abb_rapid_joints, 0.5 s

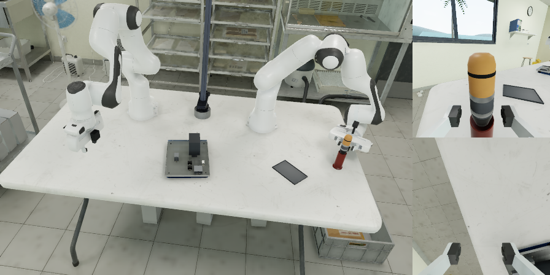R joints -7 13 2 122 -1 45 -82, 627 -410 199, 0 0 -100, -98 21 0, 56. L joints -66 41 -15 120 79 108 17, 334 750 123, 88 -47 8, -47 -88 0, 54. Camera 1648 196 1075, -80 -8 -60, -13 99 4
T_ROB_R: MoveAbsJ [-7.0,13.4,2.0,122.1,-0.7,44.5,-82.5], vmax, fine, tool0;
T_ROB_R: g_MoveTo 55.8;
T_ROB_L: MoveAbsJ [-66.4,41.1,-15.2,120.2,79.2,108.4,17.2], vmax, fine, tool0;
T_ROB_L: g_MoveTo 53.8;

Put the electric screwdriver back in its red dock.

T_ROB_L: MoveAbsJ [-69.3,43.2,-16.9,117.2,76.2,111.3,17.2], vmax, fine, tool0;
